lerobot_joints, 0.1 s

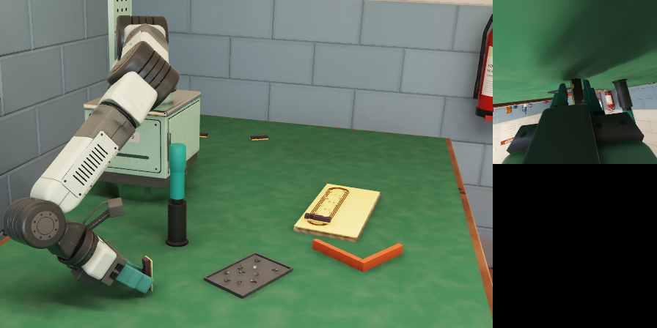R joints 63 89 -44 61 76 100 15, 186 -495 26, 51 57 -64, -75 67 0, 32. Camera 577 -1385 552, -21 93 -31, 97 24 4
{"j1.pos": 62.6, "j2.pos": 89.2, "j3.pos": -43.6, "j4.pos": 60.9, "j5.pos": 76.4, "j6.pos": 99.6, "j7.pos": 14.6, "grip.pos": 34}

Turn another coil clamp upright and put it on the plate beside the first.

{"j1.pos": 62.6, "j2.pos": 89.2, "j3.pos": -43.6, "j4.pos": 60.9, "j5.pos": 76.4, "j6.pos": 99.6, "j7.pos": 14.6, "grip.pos": 26}
